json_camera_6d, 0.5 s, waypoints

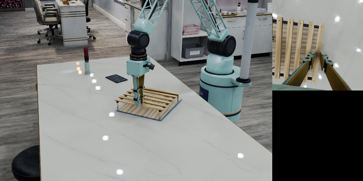R 15 57 1723, 1 93 38, -47 34 -81, 21. Base. Camera 786, -1 -93 -38
{"arm": {"position": [0.015, 0.057, 1.723], "rotation": [0.881, 0.168, -0.443, -0.474, 0.338, -0.813], "gripper": 0.021}, "base": [0.000, 0.000, 0.000]}

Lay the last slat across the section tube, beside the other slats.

{"arm": {"position": [0.014, 0.059, 1.724], "rotation": [0.880, 0.168, -0.444, -0.474, 0.336, -0.814], "gripper": 0.036}, "base": [0.000, 0.000, 0.000]}
